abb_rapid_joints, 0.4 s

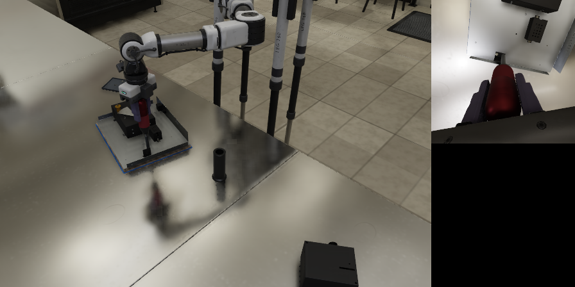R joints -44 98 91 84 83 90 50, 822 24 186, 1 1 -100, -100 0 -1, 35. Torso joints 635. Base. Camera 1478 740 856, -64 -43 -64, -56 83 0
MoveAbsJ [-44.3,97.6,90.5,84.0,83.4,90.4,50.2], vmax, fine, tool0;
g_MoveTo 35.5;
Set_torso [634.5];
Set_base [0.0,0.0,0.0];

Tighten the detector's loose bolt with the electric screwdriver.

MoveAbsJ [-44.4,97.8,90.4,84.1,83.3,90.5,50.2], vmax, fine, tool0;
g_MoveTo 0.3;
